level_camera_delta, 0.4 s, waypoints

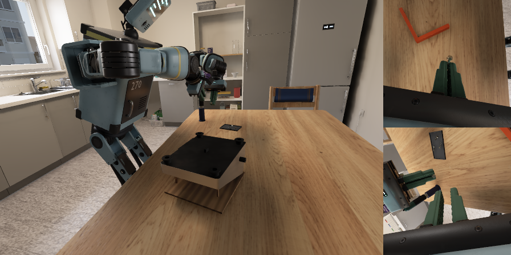R 41 179 928, 28 75 60, -32 66 -68, 14. L 98 230 1012, -23 85 -48, -88 3 47, 3. Base. Camera 419, -2 34 94, 100 7 0

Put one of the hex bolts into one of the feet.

R500500500 L469480453484496511498 B500500500
